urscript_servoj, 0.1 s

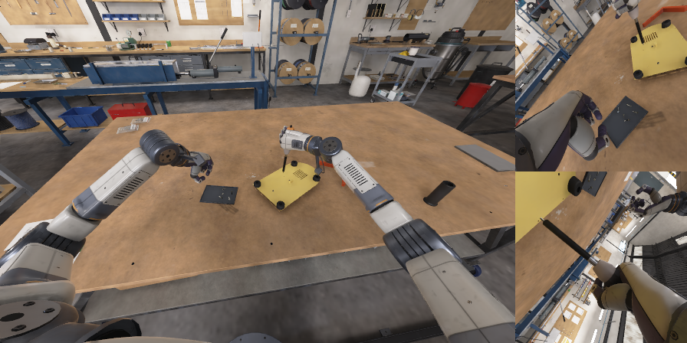R joints 61 14 -50 62 104 -29 -143, 784 37 216, 94 34 -10, -34 94 -6, 0, tips 35 64 103, 20 38 68, 5 37 67, -9 33 63, -22 31 61. L joints 33 55 -23 116 52 -81 25, 539 299 142, 0 -1 -100, -98 18 0, 3, tips 17 -34 107, 18 -60 108, 6 -44 74, -10 -40 66, -21 -39 59. Torso joints 625. Base. Head 12 42. Camera 133 17 583, 73 15 -67, 20 -98 0
servoj([1.0570, 0.2360, -0.8771, 1.0745, 1.8106, -0.5081, -2.4922]) # right
rq_move(255) # right
set_thumb([0.035, 0.064, 0.103]) # right
set_index([0.020, 0.038, 0.068]) # right
set_middle([0.005, 0.037, 0.067]) # right
set_ring([-0.009, 0.033, 0.063]) # right
set_little([-0.022, 0.031, 0.061]) # right
servoj([0.5811, 0.9592, -0.3986, 2.0230, 0.9138, -1.4215, 0.4401]) # left
rq_move(247) # left
set_thumb([0.017, -0.034, 0.107]) # left
set_index([0.018, -0.060, 0.108]) # left
set_middle([0.006, -0.044, 0.074]) # left
set_ring([-0.010, -0.040, 0.066]) # left
set_little([-0.021, -0.039, 0.059]) # left
set_torso([0.625])
set_base([0.000, 0.000, 0.0000])
set_head([0.2061, 0.7314])

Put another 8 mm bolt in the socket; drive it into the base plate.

servoj([1.0237, 0.2058, -0.8274, 1.0234, 1.8341, -0.5305, -2.6531]) # right
set_thumb([0.035, 0.066, 0.102]) # right
set_index([0.021, 0.047, 0.058]) # right
set_middle([0.005, 0.046, 0.058]) # right
set_ring([-0.011, 0.043, 0.052]) # right
set_little([-0.021, 0.039, 0.047]) # right
servoj([0.5843, 0.9586, -0.3986, 2.0180, 0.9182, -1.4259, 0.4412]) # left
set_thumb([0.018, -0.033, 0.107]) # left
set_little([-0.021, -0.039, 0.060]) # left
set_base([0.000, 0.000, 0.0004])
set_head([0.2051, 0.7314])
